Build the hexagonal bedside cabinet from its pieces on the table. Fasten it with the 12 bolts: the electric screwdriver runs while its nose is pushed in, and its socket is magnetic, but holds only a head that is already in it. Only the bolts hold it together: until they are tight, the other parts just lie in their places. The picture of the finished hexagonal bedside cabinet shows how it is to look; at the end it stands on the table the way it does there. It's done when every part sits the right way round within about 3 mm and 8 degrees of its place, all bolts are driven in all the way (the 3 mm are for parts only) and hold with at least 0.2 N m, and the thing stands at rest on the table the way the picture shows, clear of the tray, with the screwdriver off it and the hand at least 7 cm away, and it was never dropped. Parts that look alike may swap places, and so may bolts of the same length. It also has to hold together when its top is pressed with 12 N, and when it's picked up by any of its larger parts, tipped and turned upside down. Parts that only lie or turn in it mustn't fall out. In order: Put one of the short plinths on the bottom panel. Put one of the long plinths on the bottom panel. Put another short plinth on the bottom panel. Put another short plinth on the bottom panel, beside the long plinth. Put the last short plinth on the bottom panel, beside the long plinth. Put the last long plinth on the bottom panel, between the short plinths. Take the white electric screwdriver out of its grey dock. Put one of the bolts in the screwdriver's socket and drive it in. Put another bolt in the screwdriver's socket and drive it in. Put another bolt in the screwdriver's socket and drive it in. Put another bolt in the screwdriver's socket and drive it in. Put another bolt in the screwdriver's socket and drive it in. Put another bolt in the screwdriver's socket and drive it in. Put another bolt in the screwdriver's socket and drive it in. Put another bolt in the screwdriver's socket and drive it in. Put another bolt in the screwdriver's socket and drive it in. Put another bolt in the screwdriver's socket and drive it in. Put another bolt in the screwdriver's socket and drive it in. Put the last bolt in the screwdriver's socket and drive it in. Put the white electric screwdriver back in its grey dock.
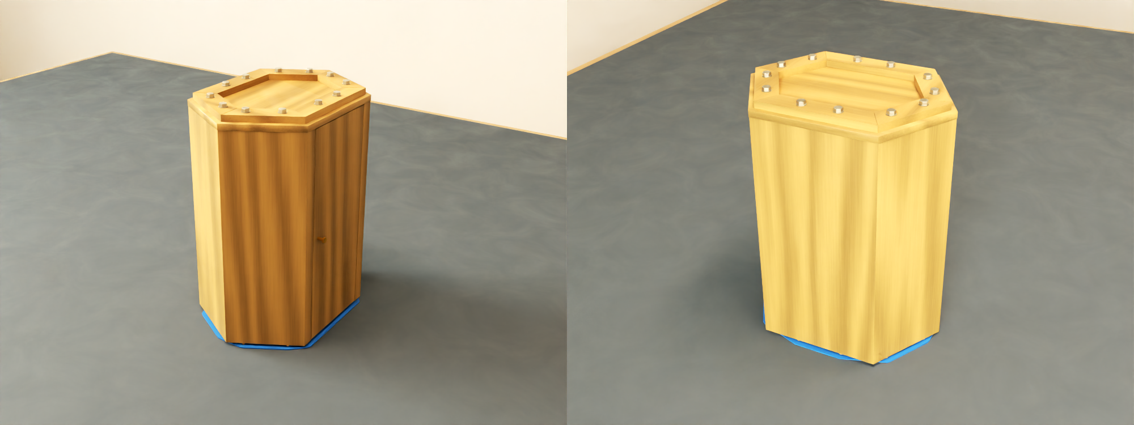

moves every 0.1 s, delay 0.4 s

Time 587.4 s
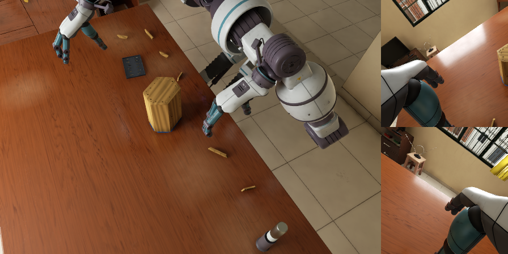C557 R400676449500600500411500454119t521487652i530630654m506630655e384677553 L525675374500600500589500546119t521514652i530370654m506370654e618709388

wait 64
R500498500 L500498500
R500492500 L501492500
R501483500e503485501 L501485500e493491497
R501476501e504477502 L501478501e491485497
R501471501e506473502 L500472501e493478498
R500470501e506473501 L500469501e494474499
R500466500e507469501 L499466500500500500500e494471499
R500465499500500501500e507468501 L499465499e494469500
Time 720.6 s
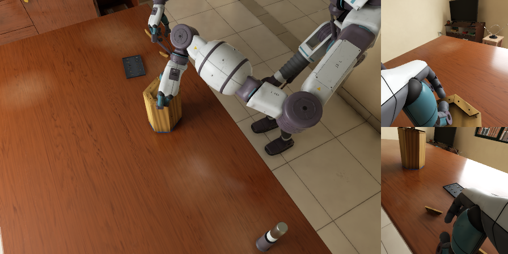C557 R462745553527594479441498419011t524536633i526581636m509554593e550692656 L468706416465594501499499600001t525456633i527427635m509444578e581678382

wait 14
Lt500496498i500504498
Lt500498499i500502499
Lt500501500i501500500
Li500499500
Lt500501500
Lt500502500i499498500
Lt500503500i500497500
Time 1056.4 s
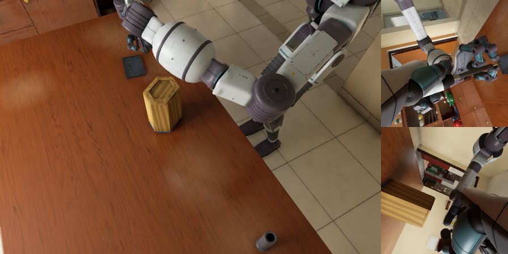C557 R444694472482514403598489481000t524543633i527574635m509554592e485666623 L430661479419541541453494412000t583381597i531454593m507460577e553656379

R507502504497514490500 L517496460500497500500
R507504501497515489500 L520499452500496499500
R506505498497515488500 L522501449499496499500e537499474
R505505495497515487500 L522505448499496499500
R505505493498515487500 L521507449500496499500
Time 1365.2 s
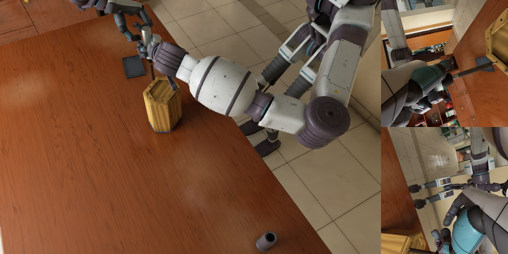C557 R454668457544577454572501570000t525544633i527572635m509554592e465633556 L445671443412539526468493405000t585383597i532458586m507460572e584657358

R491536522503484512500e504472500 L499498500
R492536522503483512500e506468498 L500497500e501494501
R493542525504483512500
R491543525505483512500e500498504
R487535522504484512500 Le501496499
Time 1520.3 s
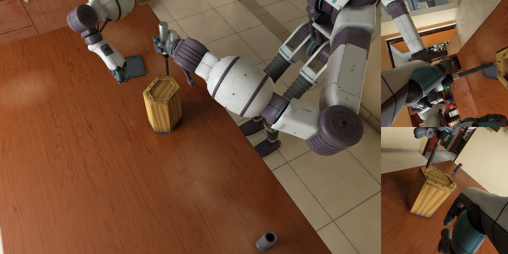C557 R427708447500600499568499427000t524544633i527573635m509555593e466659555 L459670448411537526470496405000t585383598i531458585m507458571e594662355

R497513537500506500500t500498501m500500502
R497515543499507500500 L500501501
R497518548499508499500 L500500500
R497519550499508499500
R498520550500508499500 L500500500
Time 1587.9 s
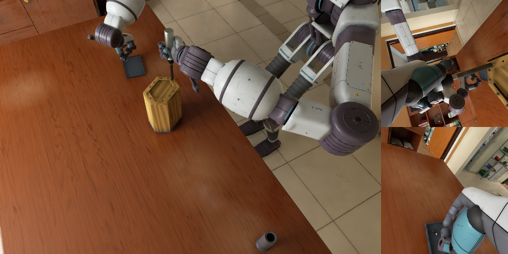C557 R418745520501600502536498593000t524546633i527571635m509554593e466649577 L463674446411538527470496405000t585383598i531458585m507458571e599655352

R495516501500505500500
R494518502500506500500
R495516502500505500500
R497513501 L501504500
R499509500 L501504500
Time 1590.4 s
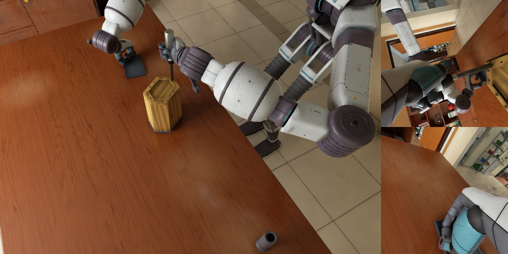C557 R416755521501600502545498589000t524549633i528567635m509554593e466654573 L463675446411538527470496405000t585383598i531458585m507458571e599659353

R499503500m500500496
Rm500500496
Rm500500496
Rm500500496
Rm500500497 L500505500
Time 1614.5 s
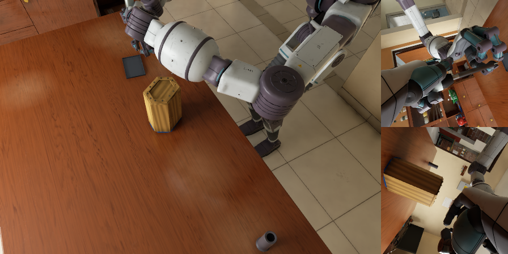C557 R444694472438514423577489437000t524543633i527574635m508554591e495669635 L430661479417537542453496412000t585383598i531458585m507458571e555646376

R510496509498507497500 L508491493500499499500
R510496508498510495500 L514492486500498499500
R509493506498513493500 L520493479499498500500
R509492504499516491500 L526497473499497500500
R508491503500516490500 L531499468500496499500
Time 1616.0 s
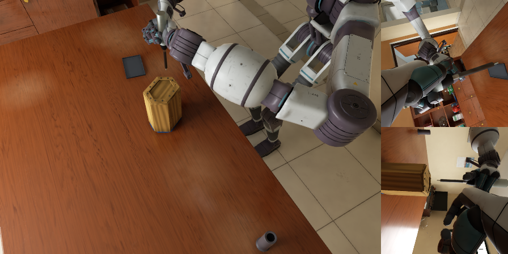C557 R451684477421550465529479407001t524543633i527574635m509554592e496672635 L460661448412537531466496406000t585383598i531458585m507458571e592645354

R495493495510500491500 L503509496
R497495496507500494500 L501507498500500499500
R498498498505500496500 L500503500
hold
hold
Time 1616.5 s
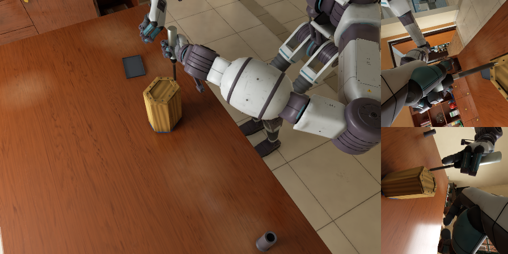C557 R449680474434573482522496403001t524543633i527574635m509554592e484664621 L467668440411537527469496405000t585383598i531458585m507458571e604648350

hold
hold
hold
hold
hold
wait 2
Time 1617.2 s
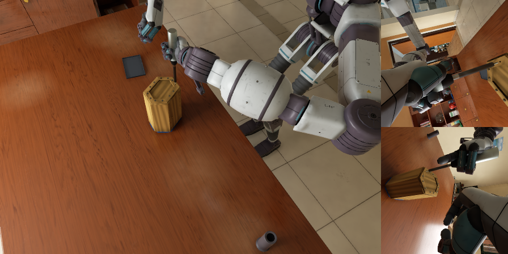C557 R448679474437577486522500402001t524543633i527574635m509554592e481662615 L467670440411537527469496405000t585383598i531458585m507458571e605650350

hold
hold
hold
hold
hold
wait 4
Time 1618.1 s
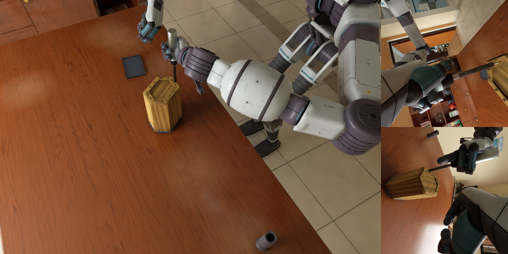C557 R448679474437577486522500402001t524543633i527574635m509554592e481662616 L467670440411537527469496405000t585383598i531458585m507458571e605650350

hold
hold
hold
hold
hold
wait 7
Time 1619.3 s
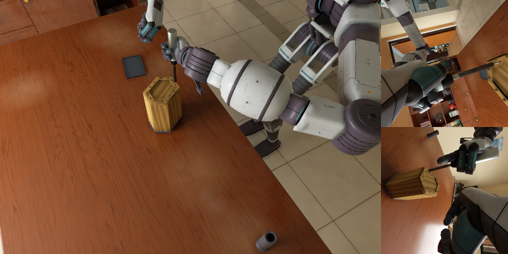C557 R448679474437577486522500402001t524543633i527574635m509554592e481662616 L467670440411537527469496405000t585383598i531458585m507458571e605650350

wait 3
L500500500
L500501500
L501502500e501498500
L501503500
L501503501
hold
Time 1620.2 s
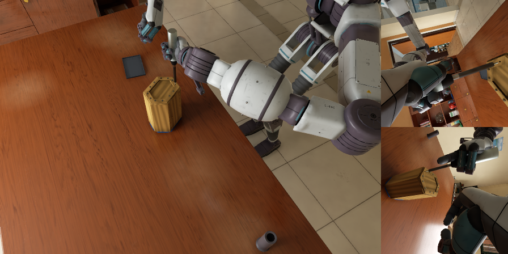C557 R448679474437577486522500402001t524543633i527574635m509554592e481662616 L466670440411537527469496405000t585383598i531458585m507458571e605650350

hold
L501500499
hold
L500500500
hold
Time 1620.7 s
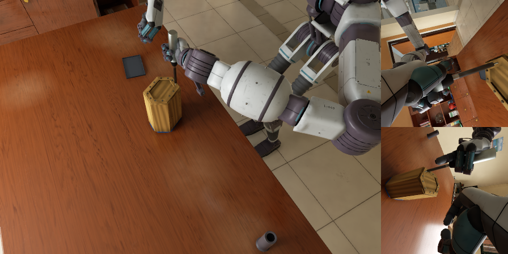C557 R448679474437577486522500402001t524543633i527574635m509554592e481662616 L467671440411537527469496405000t585383598i531458585m507458571e605650350

hold
hold
hold
L500500500
hold
L500500499
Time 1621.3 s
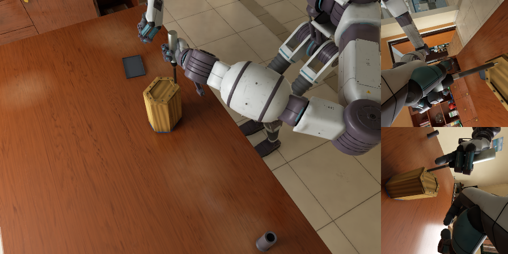C557 R448679474437577486522500402001t524543633i527574635m509554592e481662616 L467671440411537527469496405000t585383598i531458585m507458571e605650350

hold
L501499500
hold
L500500501
L499500500
hold
L500499499
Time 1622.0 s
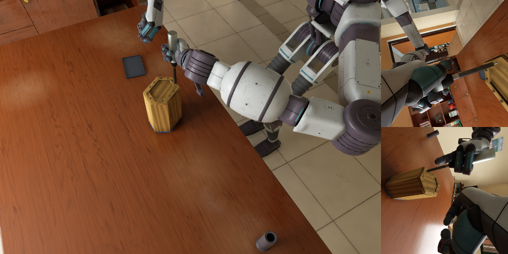C557 R448679474437577486522500402001t524543633i527574635m509554592e481662616 L467672440411537527469496405000t585383598i531458585m507458571e605650350

L502499499
L502499500
hold
L500500502
hold
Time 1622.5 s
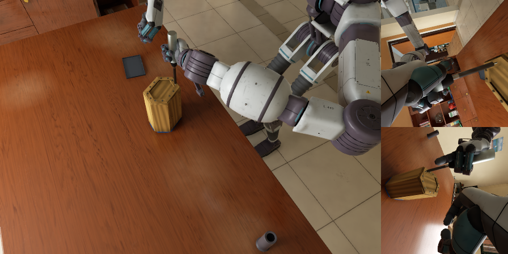C557 R448679474437577486522500402001t524543633i527574635m509554592e481662616 L467672440411537527469496405000t585383598i531458585m507458571e605650350

L499500500
hold
L500500499
hold
L501500500
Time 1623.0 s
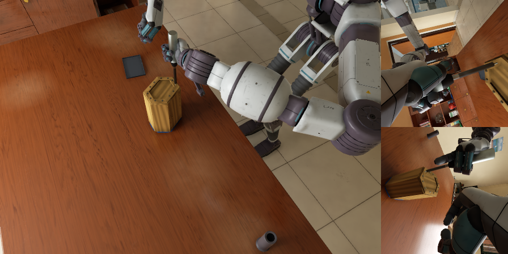C557 R448679474437577486522500402001t524543633i527574635m509554592e481662616 L467672440411537527469496405000t585383598i531458585m507458571e605650350

hold
L500500500
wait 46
L501501500
L501504500
L500506500
L500507500
L500507500
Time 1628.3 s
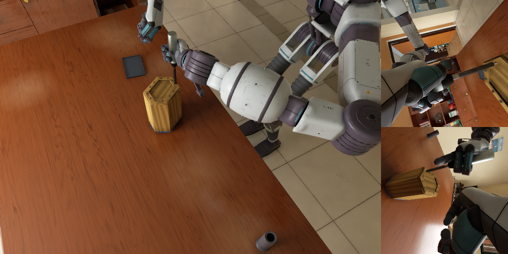C557 R448679474437577486522500402001t524543633i527574635m509554592e481662616 L466672440411537527469496405000t585383598i531458585m507458571e605651350

L500505500
hold
hold
hold
hold
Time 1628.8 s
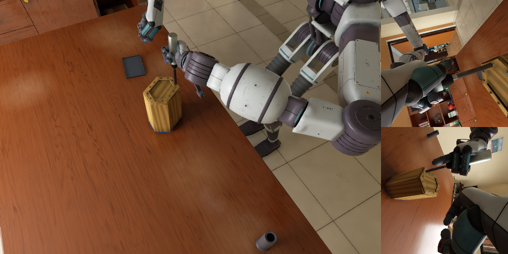C557 R448679474437576486522500402001t524543633i527574635m509554592e481662616 L467674440411538527469496405000t585383598i531458585m507458571e605651350

hold
hold
hold
Le502516501
L500504500
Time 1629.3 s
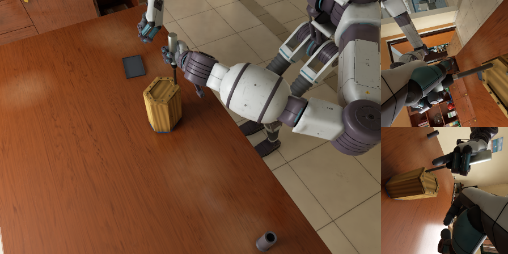C557 R448679474437576486522500402001t524543633i527574635m509554592e481662616 L467674440412538527469496405000t585383598i531458585m507458571e605651350

R500499499
R500496500
R499491502
R498487504 L501504499
R494484510
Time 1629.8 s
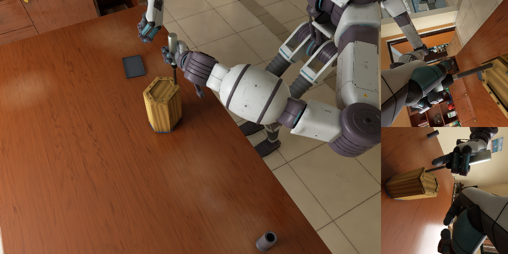C557 R448679474437577486522500402001t524543633i527574635m509554592e481662616 L467674440412538527469496405000t585383598i531458585m507458571e604654351

R490484518
R484486530 L500504500
R480489539 L500504501500500501500
R476495545
R475502546 L500504500
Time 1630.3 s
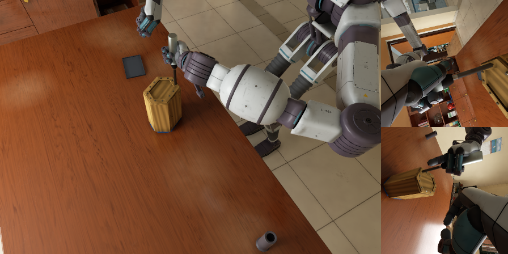C557 R447673477437576486522500402001t524543633i527574635m509554592e481659617 L467674440412538527469496405000t585383598i531458585m507458571e605654351

R477505541
R480505534
R486505524500500500500 L500505499
R492503516
R496502507
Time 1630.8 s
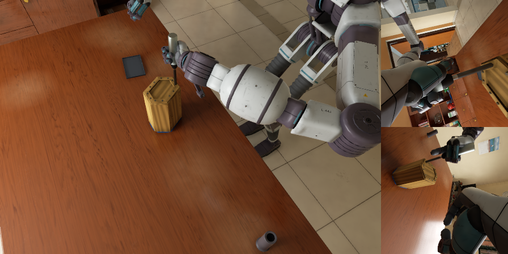C557 R436670498437576486522500402001t524543633i527574635m509554592e491655633 L467674440411538527469496405000t585383598i531458585m507458571e605655351

R498500502
hold
hold
L500505500
hold
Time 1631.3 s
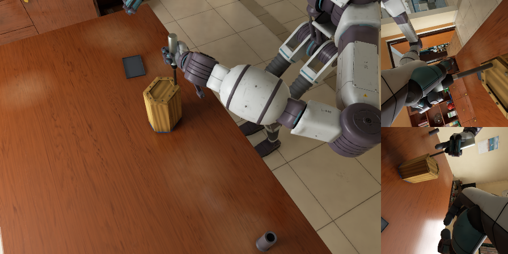C557 R431671507437576486522500403001t524543633i527574635m509554592e497653641 L467675440411538527469496405000t585383598i531458585m507458571e605655351

hold
hold
hold
hold
hold
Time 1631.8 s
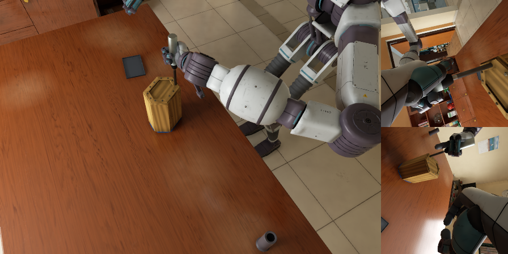C557 R431671507437576486522500402001t524543633i527574635m509554592e497653641 L467675440411538527470496405000t585383598i531458585m507458571e605655351

L500505500
hold
hold
hold
hold
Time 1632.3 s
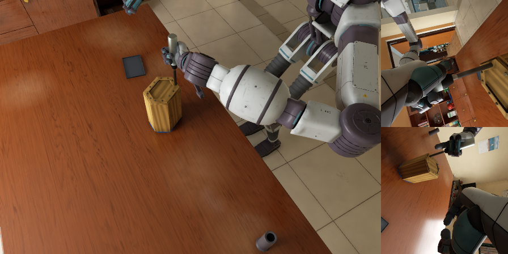C557 R431671507437576486522500402001t524543633i527574635m509554592e497653641 L467675440411538527470496405000t585383598i531458585m507458571e605655351

hold
hold
L501504499
L502503497503500502500
L504501493507500504500
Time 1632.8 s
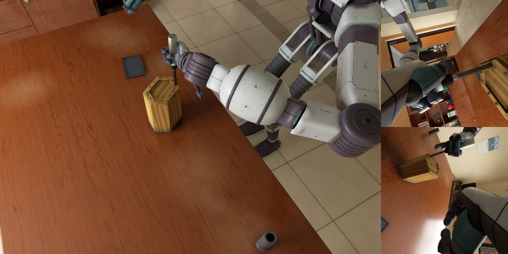C557 R431671507437576486522500402001t524543633i527574635m509554592e497653641 L467675440411538527470496405000t585383597i531458585m507458571e605655351

L507500487512500507500
L510500482516500509500
L512500479518500510500
L512501479518500511500
L510501480517500510500
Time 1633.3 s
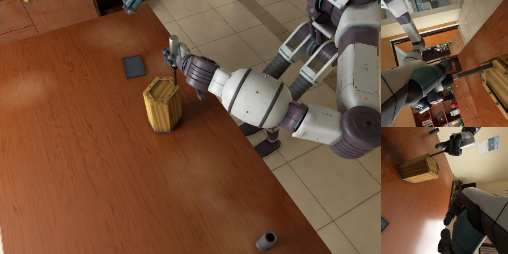C557 R431672507437576486522500402001t524543633i527574635m509554592e497653641 L467674439410534529470501405000t585383597i531458585m507458571e607658351

L509501482515500508500
L506500487511500506500
L504498492506500504500e507514503
Re500499501 L502494496
L501492498
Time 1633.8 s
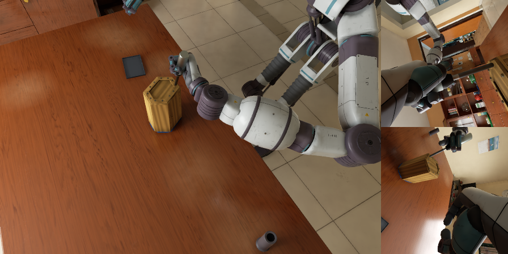C557 R431671507437576486522500402001t524543633i527574635m509554592e497653641 L472672429407511535468523408000t585383598i531458586m507458571e619679354

R500499501 L501491499
L501496499
hold
hold
hold
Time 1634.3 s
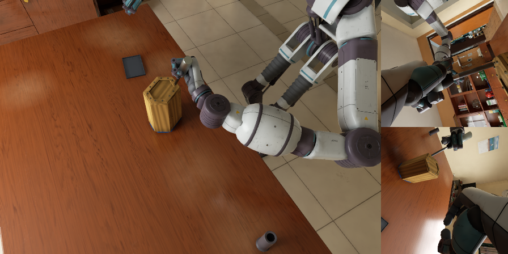C557 R431671507437576486522500402001t524543633i527574635m509554592e497652641 L474669425407503536467529410000t585383598i531458586m507458571e623686355

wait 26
L501498500
L501496499
L502492498
L504485494499500499500
L506478489498500498500
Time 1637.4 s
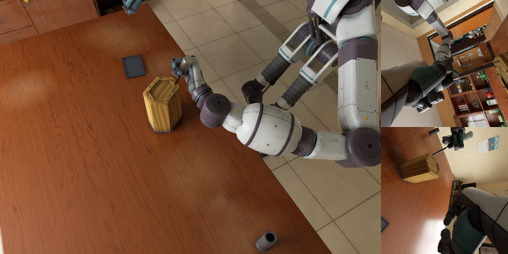C557 R431672507437576486522500402001t524543633i527574635m509554592e497653641 L474669425407503536467529410000t585383598i531458586m507458571e623686355

L510472482497500498500
L514469477497500498500
L518469469496500498500
L521471463496500497500
L523474458496500497500
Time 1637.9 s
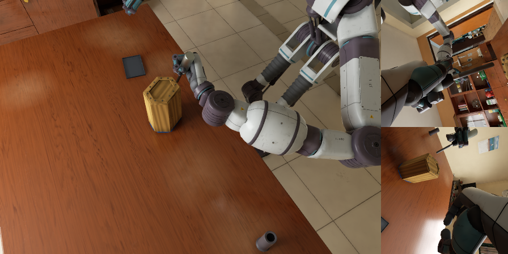C557 R431672507437576486522500402001t524543633i527574635m509554592e497653641 L476662422407505536467528410000t585383598i531458586m507458571e624682354

L523478456496500497500
L524483455496500498500
L524486455496500498500e524481497
L525489455496500497500
L526490454496500497500
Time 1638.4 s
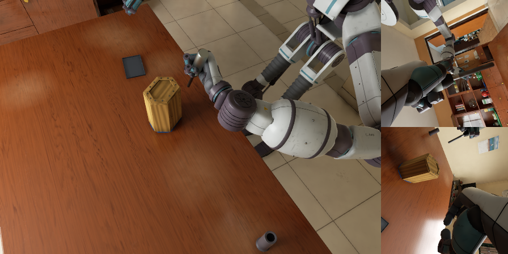C557 R431672507437576486522500402001t524543633i527574635m509554592e497653641 L486648404407510535468523408000t585383598i531458586m507458571e635669349

L527493453496500497500
L526495452496500497500
L525498453496500497500
L525500454496500497500e513489501
L525503455496500497500
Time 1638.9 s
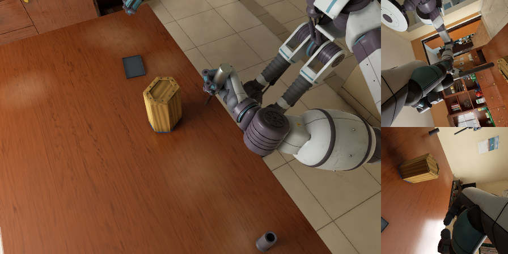C557 R431672507437576486522500402001t524543633i527574635m509554592e497653641 L500642381407515534469517407000t585383598i531458586m507458571e647660348

L525504455496500497500
L525508455496500497500
L526509454496500497500
L525512454496500497500
L524514454496500497500
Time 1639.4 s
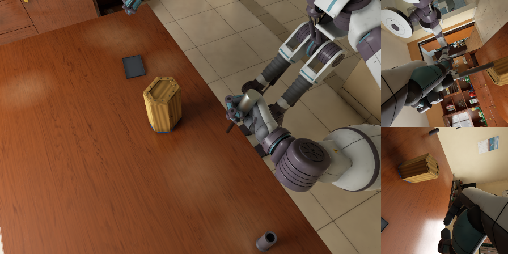C557 R431671507437576486522500402001t524543633i527574635m509554592e497652641 L513642357408521533469512406000t585383598i531458586m507458571e655654349

L523517455496500497500e499498499
Re500500500 L523520456496500497500
L522524458496499497500e495501499
L520525460495499498500
L519537464496500496500
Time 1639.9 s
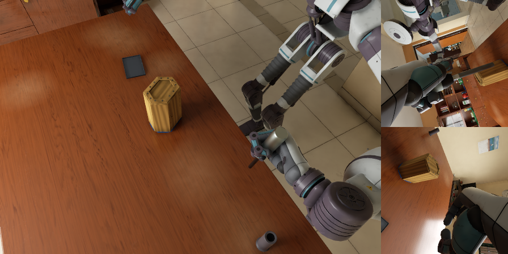C557 R431671507437576486522500402001t524543633i527574635m509554592e497653641 L528649332409527532469507405000t585383598i531458586m507458571e657653349

L516535468496500497500
L514541474496499496500
L511542479496499497500
L508539485496500497500
L505535490496500497500
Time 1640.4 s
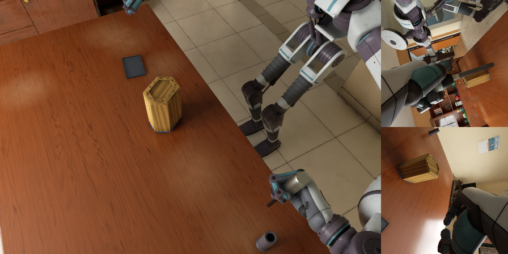C557 R431671507437576486522500402001t524543633i527574635m509554592e497653641 L538662313410531530469502405000t585383598i531458586m507458571e654654349

L503531494
L502527497498499498500
L502521499
L502515500
L501510501499500499500
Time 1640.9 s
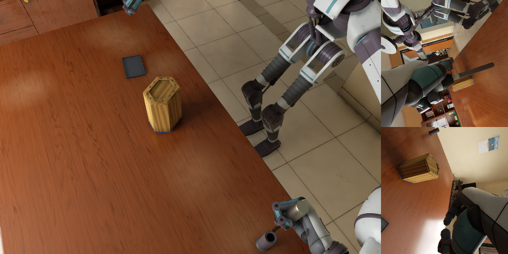C557 R431672507437576486522500402001t524543633i527574635m509554592e497653641 L542682304411535528469498405000t585383598i531458586m507458571e651659349

L501506501
L500502500
hold
hold
hold
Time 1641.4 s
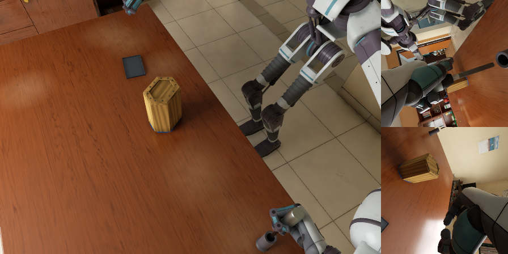C557 R431672507437576486522500402001t524543633i527574635m509554592e497653641 L543691304411536527470496405000t585383598i531458586m507458571e651661349

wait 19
L501501500
L501503500500500499500
L501508500
L500512501
L500516501
L501519501
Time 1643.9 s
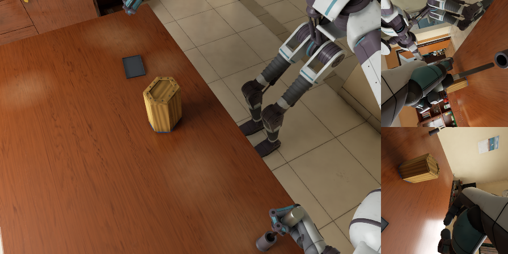C557 R431672507437576486522500402001t524543633i527574635m509554592e497653641 L543691304411536527470496405000t585383598i531458586m507458571e651661349

L501522500e498503501
L501525499
L500528499
L499531501
L498528501
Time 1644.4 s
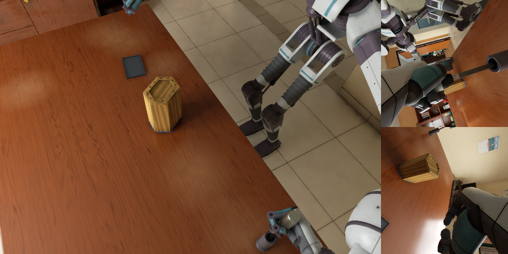C557 R431672507437576486522500402001t524543633i527574635m509554592e497653641 L543698304411537527470497405000t585383598i531458586m507458571e650664349

L499525500
L501520500
L501515501
L502509500
L502508499
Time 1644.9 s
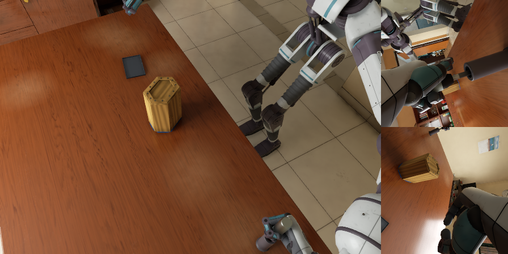C557 R431672507437576486522500402001t524543633i527574635m509554592e497653641 L543713304411536527470497405000t585383598i531458586m507458571e647668350

L501508499
L499508499
L498506499500500500500
L498506499
hold
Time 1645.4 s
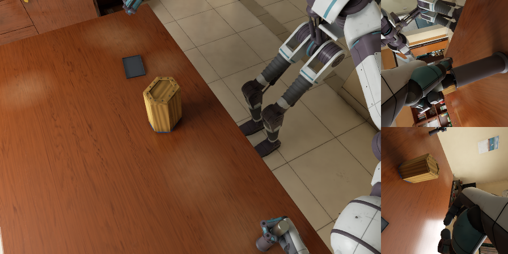C557 R431671507437576486522500402001t524543633i527574635m509554592e497653641 L544720304411537527470497405000t583382597i531458586m507458571e646671351

hold
hold
hold
hold
hold
